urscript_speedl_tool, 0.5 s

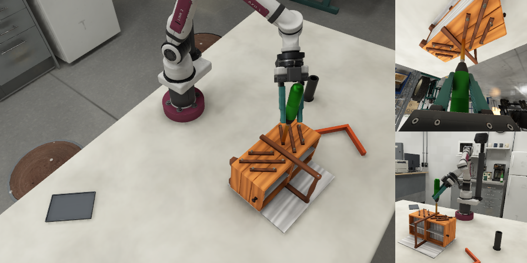R 217 639 550, 1 74 -67, 100 0 2, 32. Camera 921, -5 78 63, 100 6 0

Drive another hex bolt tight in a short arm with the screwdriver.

speedl(in_tool([0.001, 0.002, 0.002, 0.00, 0.00, 0.00]), a=5)
rq_move(250)
